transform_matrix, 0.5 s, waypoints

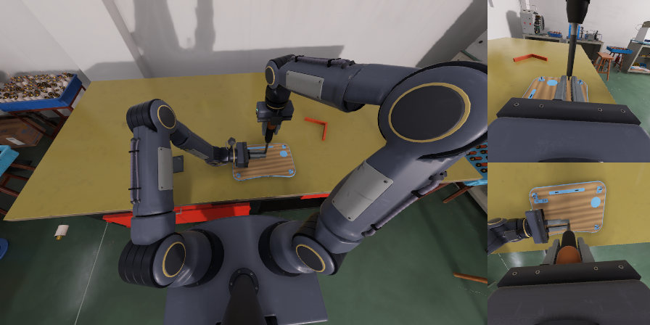R 439 -140 257, 1 0 -100, 0 -100 0, 34. L 439 -130 103, 0 -100 -9, -100 0 1, 8. Base. Camera 41 -6 718, 51 -4 -86, -9 -100 0
right matrix: 1.000 0.000 0.005 0.439 0.000 -1.000 0.002 -0.140 0.005 -0.002 -1.000 0.257; gripper: 0.034
left matrix: 0.007 -1.000 -0.001 0.439 -0.085 0.001 -0.996 -0.130 0.996 0.007 -0.085 0.103; gripper: 0.008
base: 0.000 0.000 0.000

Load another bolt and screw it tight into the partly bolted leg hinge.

right matrix: 1.000 -0.002 0.012 0.437 -0.002 -1.000 0.005 -0.137 0.012 -0.005 -1.000 0.275; gripper: 0.024
left matrix: 0.007 -1.000 -0.001 0.440 -0.103 0.000 -0.995 -0.124 0.995 0.007 -0.103 0.101; gripper: 0.009
